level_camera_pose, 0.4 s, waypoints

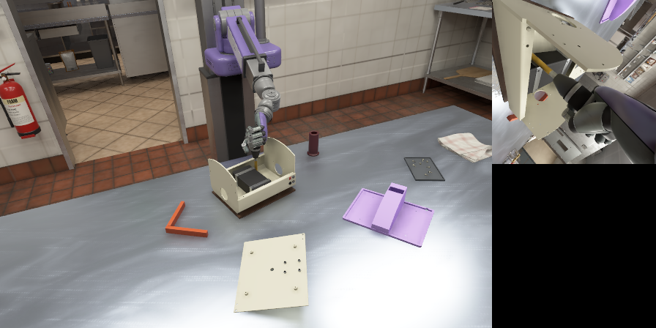R -56 541 975, -86 16 -48, 51 25 -82, 0, tips 37 65 102, 19 31 75, 5 29 74, -8 26 69, -19 29 65. Base. Camera 711, -3 53 84, 100 6 0
R486635494414516452551525418000t500500500i500500500m500500500r500500500l500500500 B500500500

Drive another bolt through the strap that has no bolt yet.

R486635493414516452551525418000t497509494i501500477m500500498r499502484l504502501
